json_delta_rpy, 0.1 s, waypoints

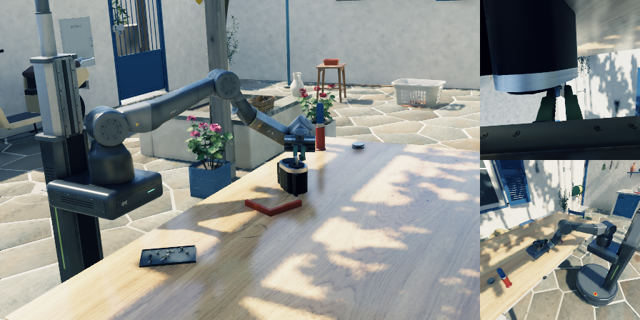R 551 408 873, 39 -89 -23, 91 41 -3, 12. Base. Camera 1391 -1274 1441, -52 80 -29, 85 53 -5

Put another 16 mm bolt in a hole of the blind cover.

{"arm": {"position": {"x": 0.1, "y": -2.8, "z": 21.6}, "rotation": {"roll": 0.3, "pitch": -0.6, "yaw": 0.0}}, "base": {"forward": 0.0, "left": 0.2, "turn_left": 0.0}}
